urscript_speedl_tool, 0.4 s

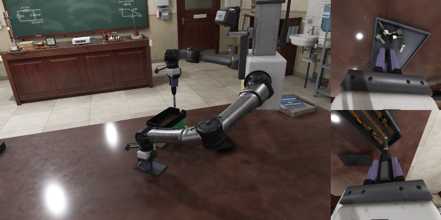R 23 481 1461, 0 100 0, -38 0 92, 29. L -132 762 1033, -1 100 -1, 45 1 89, 10. Base. Camera 779, -2 41 91, 100 6 0

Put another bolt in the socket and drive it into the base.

speedl(in_tool([0.000, 0.000, 0.000, 0.00, 0.00, 0.00]), a=5) # right
rq_move(254) # right
speedl(in_tool([0.000, 0.000, 0.001, 0.00, 0.00, 0.00]), a=5) # left
rq_move(237) # left
set_base([0.000, 0.000, 0.000])
